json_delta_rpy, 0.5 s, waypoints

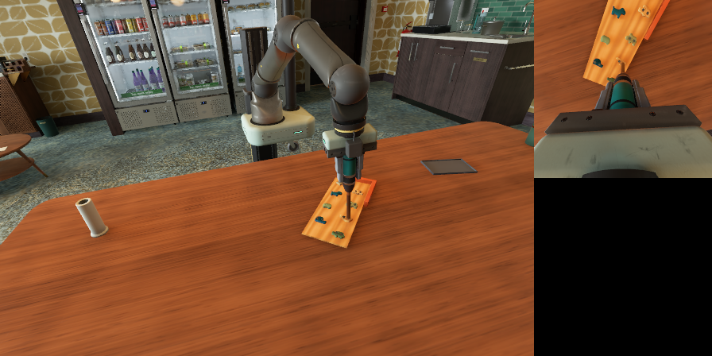R 710 58 168, -3 11 -99, 18 98 10, 33. Base. Camera 1218 -241 522, -84 15 -53, 22 97 -8

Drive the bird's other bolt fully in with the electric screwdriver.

{"arm": {"position": {"x": 1.0, "y": -2.0, "z": -0.3}, "rotation": {"roll": 0.5, "pitch": -2.0, "yaw": 20.4}, "grip": 0.21}, "base": {"forward": 0.0, "left": 0.4, "turn_left": 0.0}}
